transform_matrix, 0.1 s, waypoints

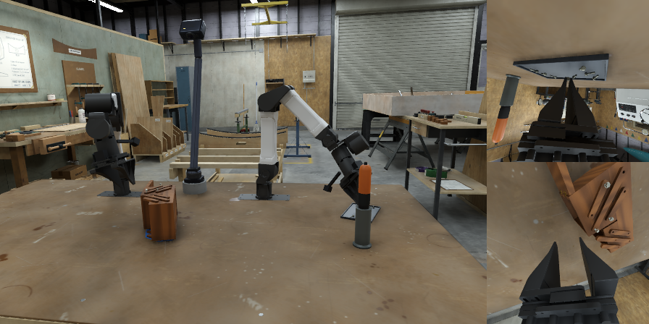R 398 -81 149, 4 22 -97, 0 97 22, 40. L 187 637 28, 57 43 -70, -59 80 1, 6. Camera 1331 450 419, -96 -17 -21, -17 99 -3
right matrix: -0.999 0.001 0.044 0.398 0.011 0.975 0.222 -0.081 -0.042 0.223 -0.974 0.149; gripper: 0.040
left matrix: -0.572 -0.593 0.566 0.187 -0.409 0.805 0.430 0.637 -0.711 0.014 -0.703 0.028; gripper: 0.006

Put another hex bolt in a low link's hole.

right matrix: -0.999 0.002 0.045 0.398 0.012 0.973 0.230 -0.082 -0.043 0.231 -0.972 0.150
left matrix: -0.578 -0.591 0.562 0.187 -0.427 0.806 0.409 0.625 -0.696 -0.003 -0.718 0.032; gripper: 0.000
